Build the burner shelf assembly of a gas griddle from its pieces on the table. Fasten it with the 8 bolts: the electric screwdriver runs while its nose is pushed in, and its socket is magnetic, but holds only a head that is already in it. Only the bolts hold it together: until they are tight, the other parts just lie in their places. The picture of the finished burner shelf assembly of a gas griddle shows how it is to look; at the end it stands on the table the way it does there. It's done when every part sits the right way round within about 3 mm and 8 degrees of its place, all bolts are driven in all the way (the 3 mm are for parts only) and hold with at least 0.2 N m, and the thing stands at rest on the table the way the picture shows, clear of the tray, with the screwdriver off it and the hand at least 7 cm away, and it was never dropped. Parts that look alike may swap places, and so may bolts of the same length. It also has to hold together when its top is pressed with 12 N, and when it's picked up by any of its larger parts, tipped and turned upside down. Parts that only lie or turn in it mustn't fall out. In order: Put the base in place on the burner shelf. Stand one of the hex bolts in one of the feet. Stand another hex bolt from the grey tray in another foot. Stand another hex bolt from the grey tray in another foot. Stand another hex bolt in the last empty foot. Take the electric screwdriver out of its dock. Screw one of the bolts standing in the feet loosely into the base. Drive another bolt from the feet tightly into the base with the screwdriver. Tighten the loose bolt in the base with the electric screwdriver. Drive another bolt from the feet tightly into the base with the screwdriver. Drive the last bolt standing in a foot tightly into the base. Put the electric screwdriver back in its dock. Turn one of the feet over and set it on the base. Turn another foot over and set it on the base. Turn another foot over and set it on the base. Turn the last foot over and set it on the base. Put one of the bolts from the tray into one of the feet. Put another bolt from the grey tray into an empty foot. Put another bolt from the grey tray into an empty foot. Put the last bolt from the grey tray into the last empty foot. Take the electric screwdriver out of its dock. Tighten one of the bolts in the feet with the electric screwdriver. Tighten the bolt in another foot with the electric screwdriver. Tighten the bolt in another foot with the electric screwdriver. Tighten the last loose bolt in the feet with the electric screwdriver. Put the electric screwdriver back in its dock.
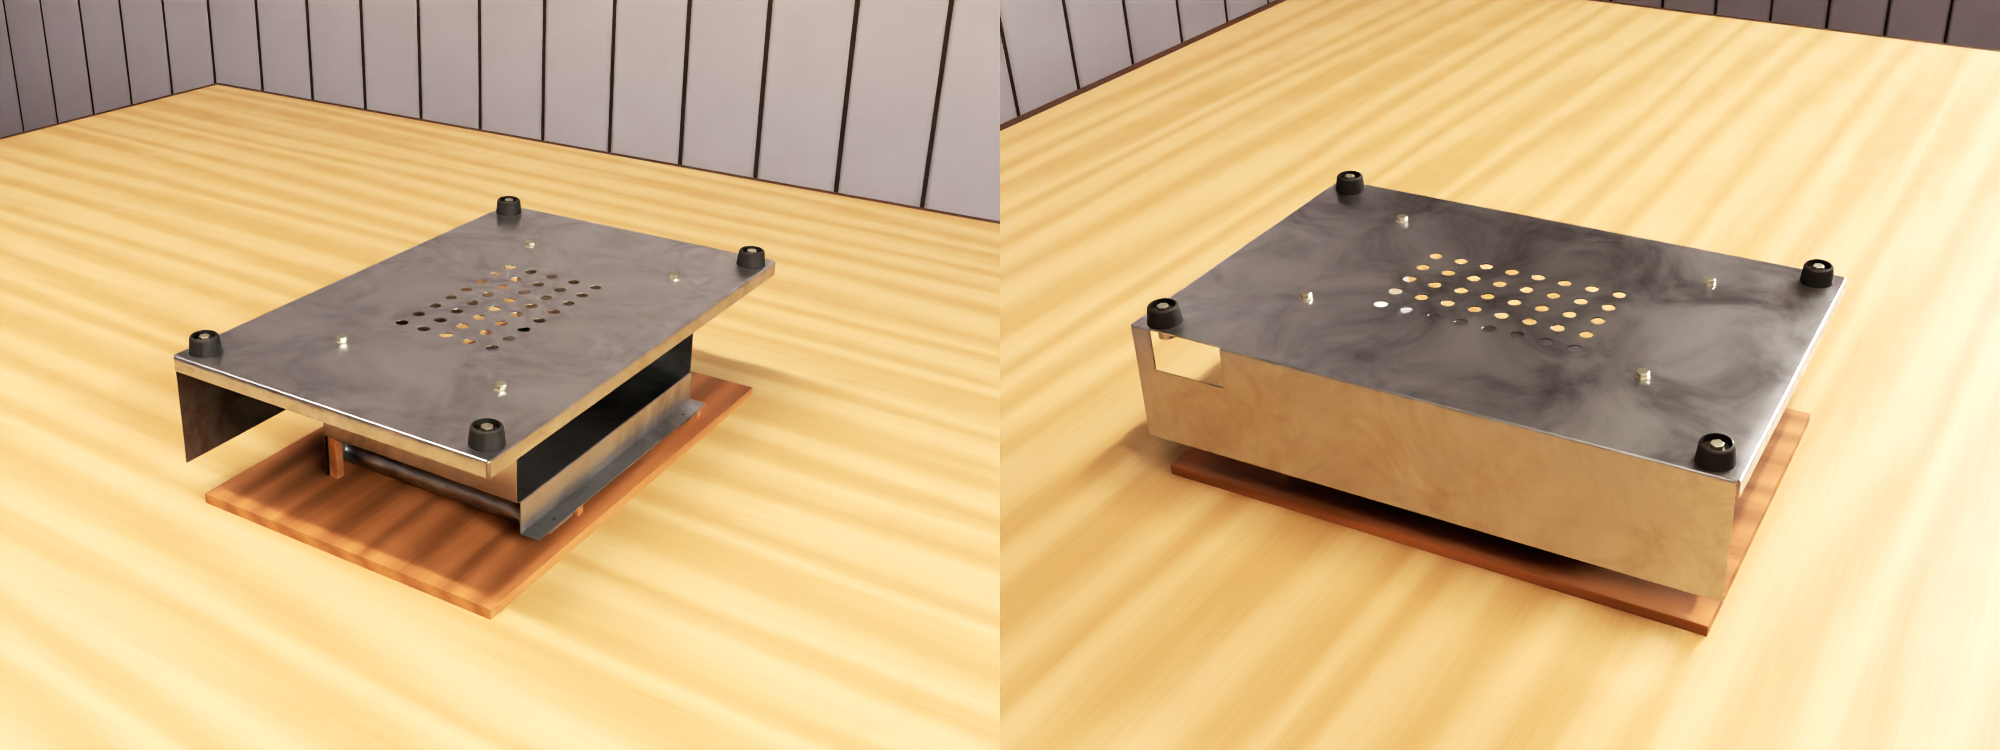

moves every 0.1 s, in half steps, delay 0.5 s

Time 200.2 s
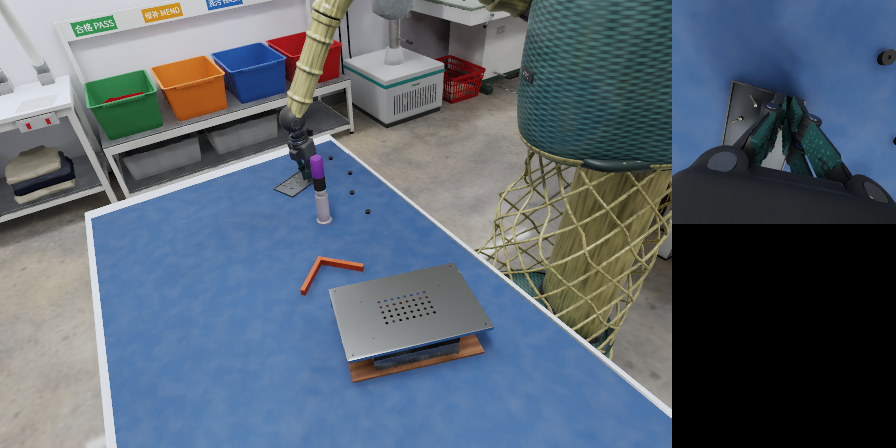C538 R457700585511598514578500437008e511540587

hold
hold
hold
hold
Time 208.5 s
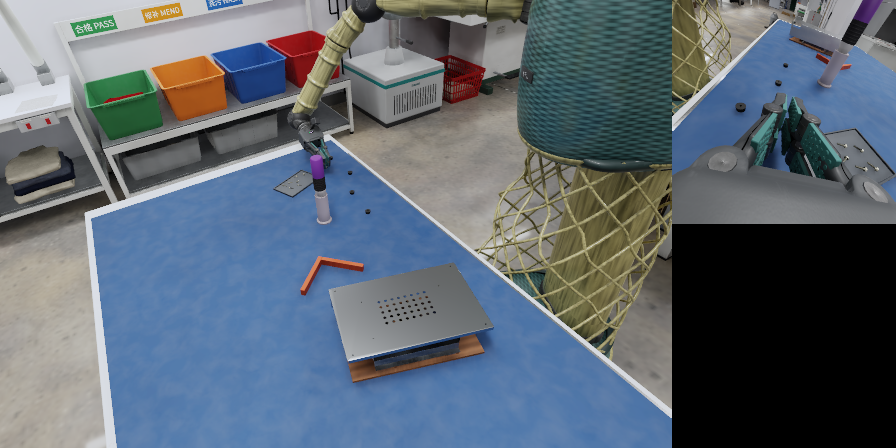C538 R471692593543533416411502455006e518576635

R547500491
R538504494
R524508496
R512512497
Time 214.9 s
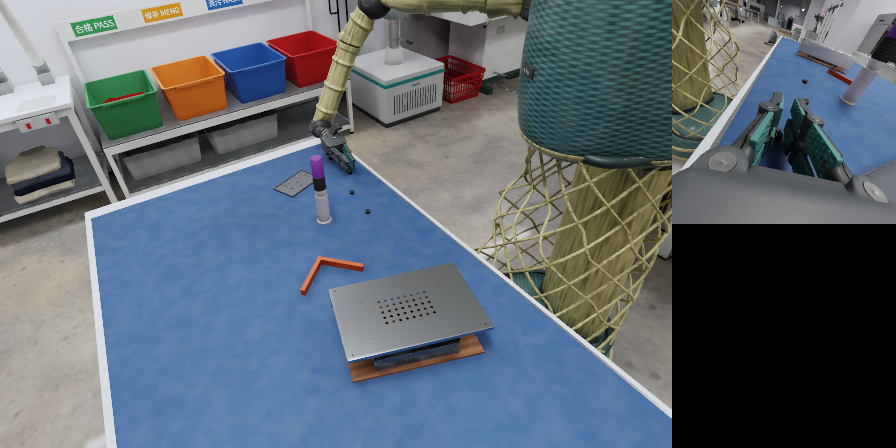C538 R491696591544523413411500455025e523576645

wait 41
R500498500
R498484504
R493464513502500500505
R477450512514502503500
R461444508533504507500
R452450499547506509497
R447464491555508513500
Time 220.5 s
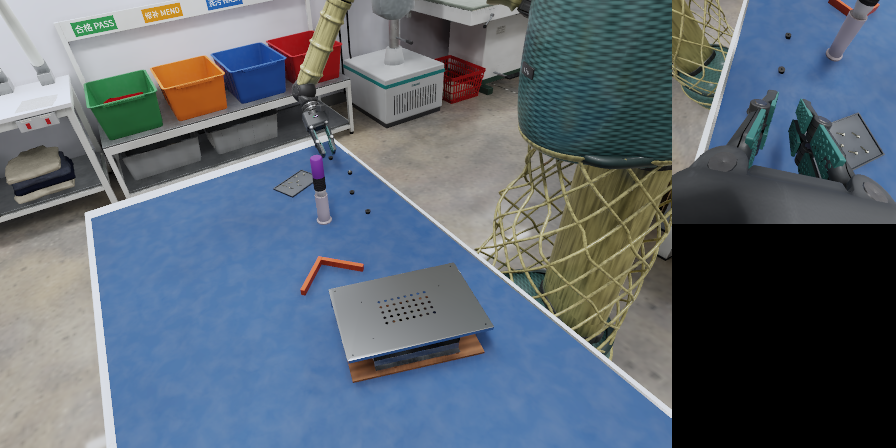C538 R472681591529573438406511469027e521539630

R455550490536512517500
R475558490521506510500
R494556497
R500544500502502502500
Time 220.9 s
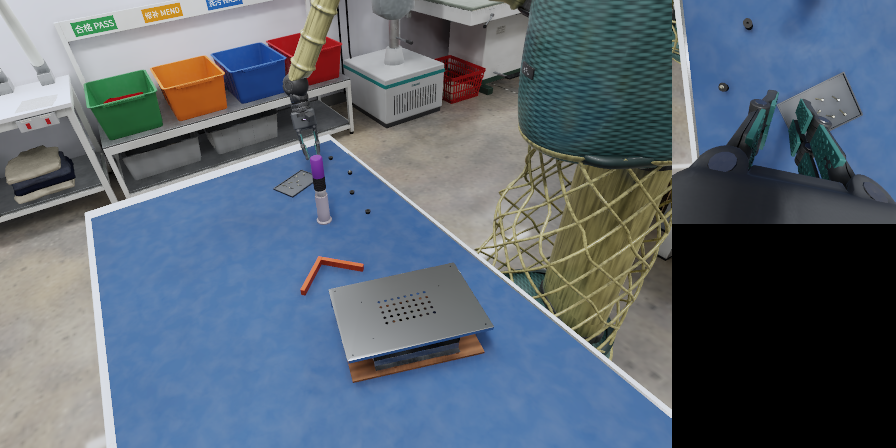C538 R459682588512595471401508485027e516526602

R502526500
R502510498
hold
hold
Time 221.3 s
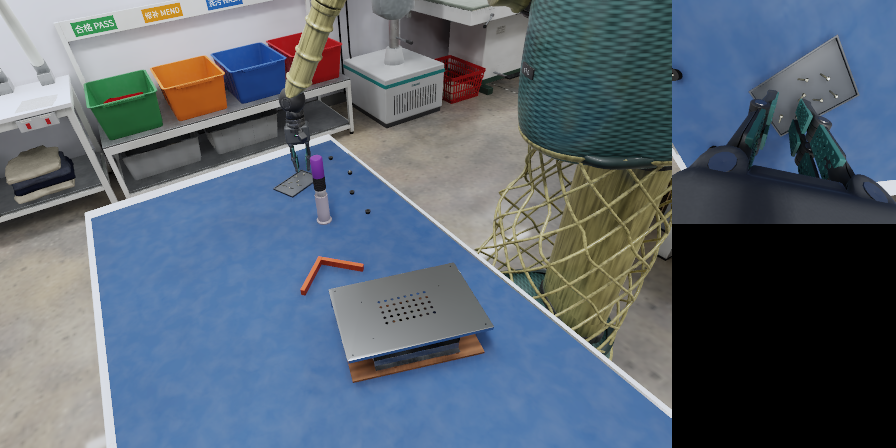C538 R450692587501600492400500494027e513531577

hold
hold
hold
hold
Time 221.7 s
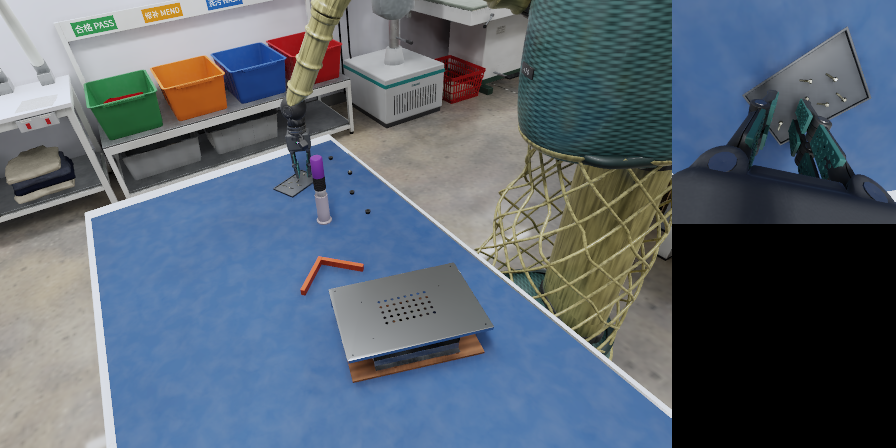C538 R451697587500600493400500494026e511537576

hold
hold
hold
hold
hold
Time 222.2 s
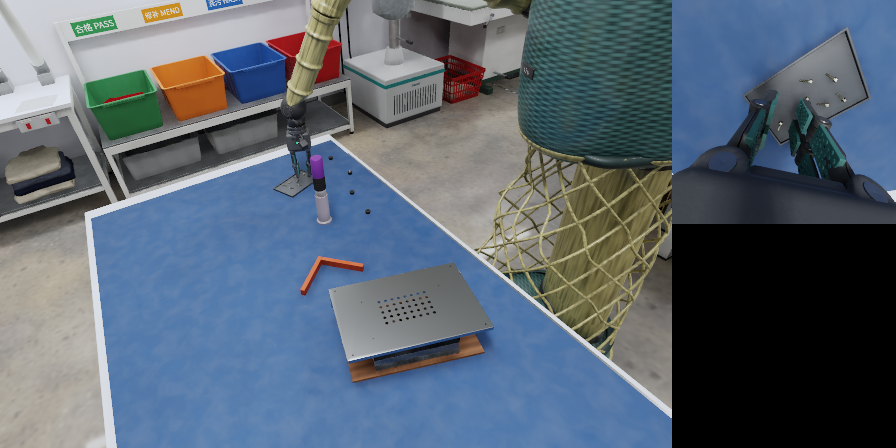C538 R451697587500600493400500494027e511537576

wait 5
R500500500500500500487
R500502500
R500504498
R498506498500498500500
R498506498
R500506500
R502506500
R502506500
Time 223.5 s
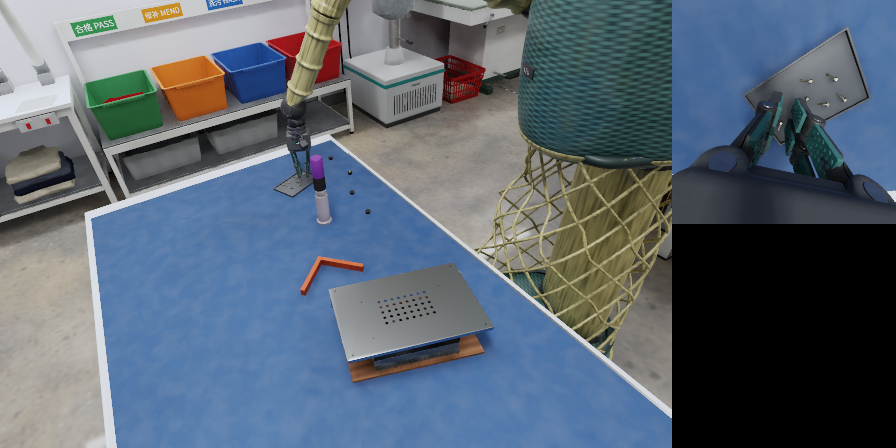C538 R451697587500600493400500494013e511537577

R500506498
R500506498
R500506500
R500506500
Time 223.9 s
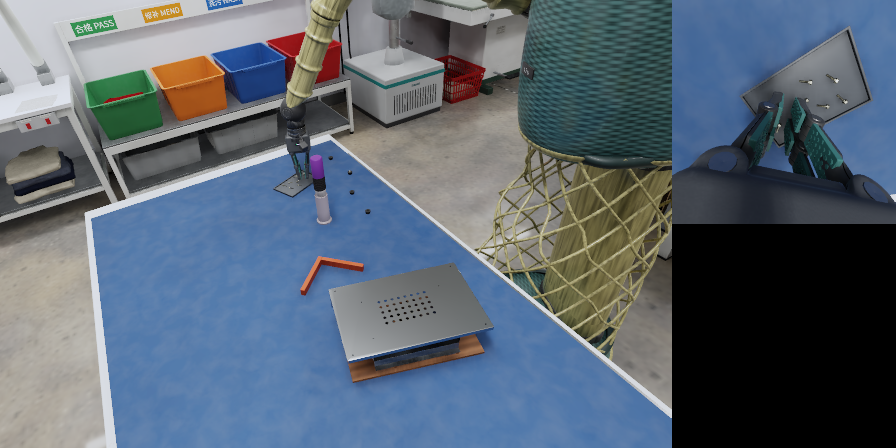C538 R450699587500600493400500493014e511538577

R502506500
R500500500
hold
hold
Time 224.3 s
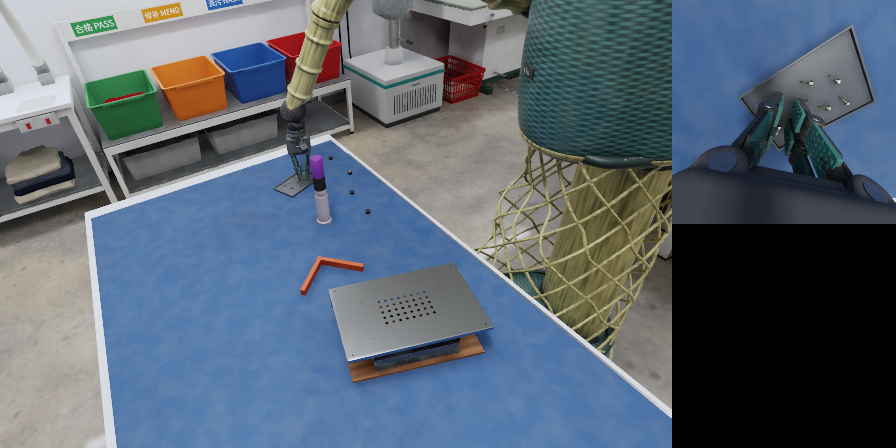C538 R450700587500600493400500493014e510539577

hold
hold
hold
hold
hold
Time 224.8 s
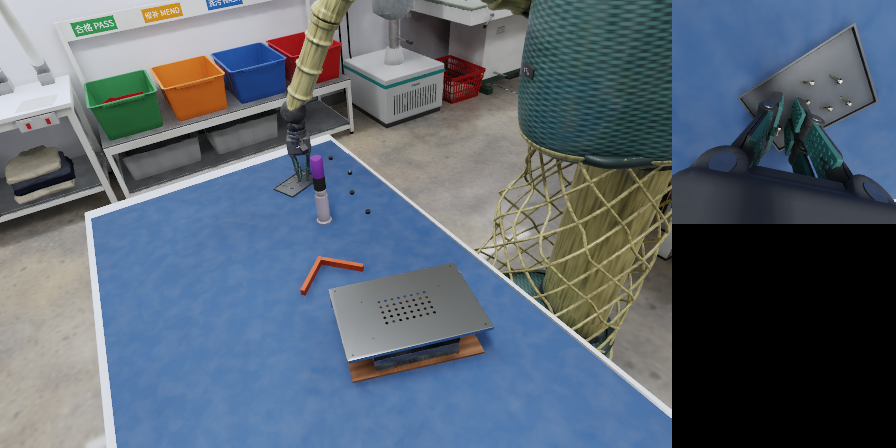C538 R450701587500600493400500493013e510540577

hold
R502498500
R502498500502500500495
R500498498502500500496
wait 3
R500502500
R500504500500500500491
hold
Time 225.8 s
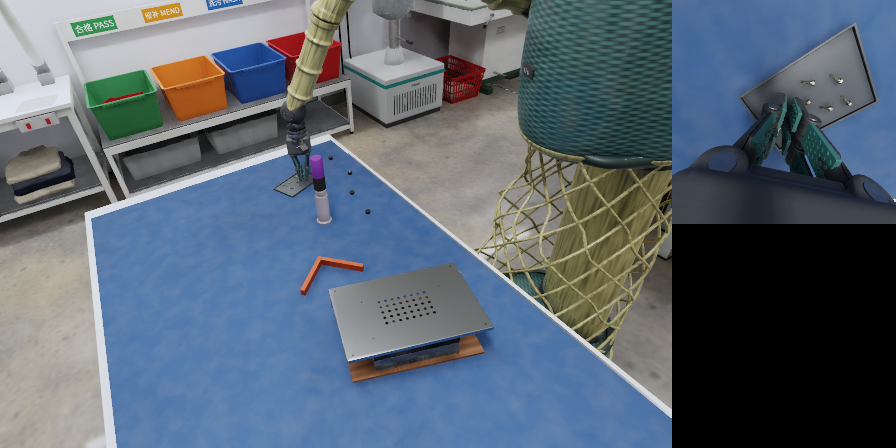C538 R450700587501600493400500493007e510540576

hold
hold
hold
hold
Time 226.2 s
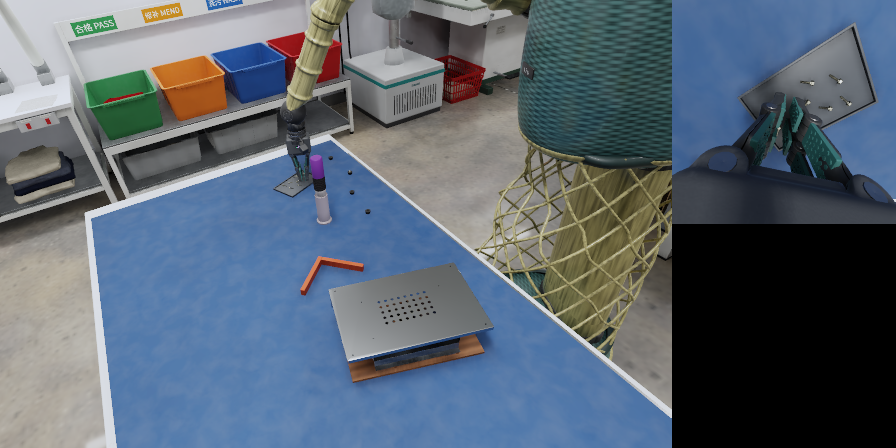C538 R450701587501600494400500493009e510540576

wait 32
R502492500
R502474500
R502448498498500500500
R505428493494498497500
R510416483485496493500
R521414468475492490500
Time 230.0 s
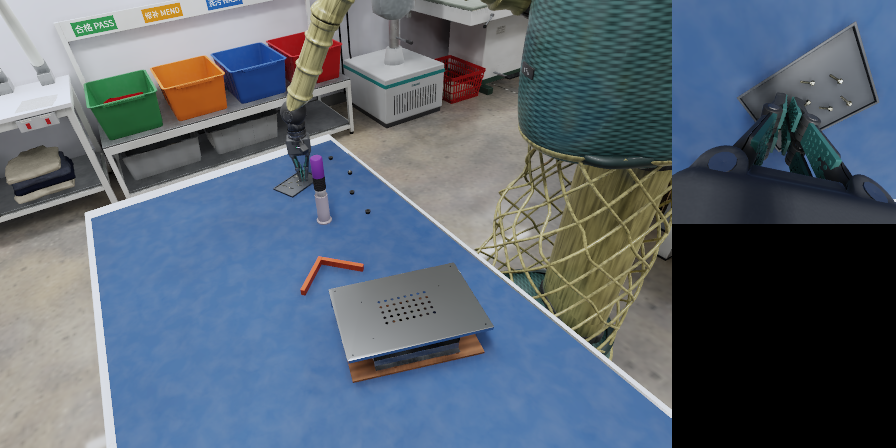C538 R450701587501600494400500493006e510540576

R534426452465490487500
R544442435456488484500
R551462425452486485500
R556480418450486485500
